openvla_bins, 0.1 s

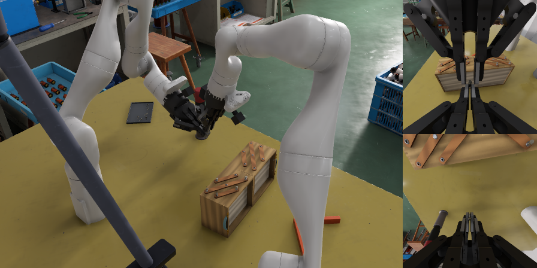R 24 -30 1255, -20 64 74, -68 46 -57, 13. L 3 -13 1293, 68 70 -24, -68 46 -57, 3. Camera 945, -4 -80 -60

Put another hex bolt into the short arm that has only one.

128 129 129 128 128 128 39 128 128 128 128 128 128 11
